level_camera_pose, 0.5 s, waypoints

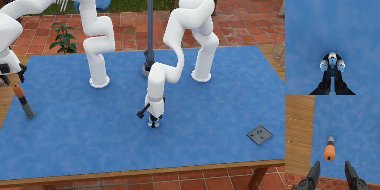R -613 773 873, 1 100 0, 96 -1 27, 58. L 61 987 820, 0 100 0, -63 0 77, 7. Camera 1045, 0 71 70, 100 0 0
R347693468501600500596499527058 L515747455500600500437500577007

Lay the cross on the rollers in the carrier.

R344697468500600500597500525058 L515747455500600500437499577000
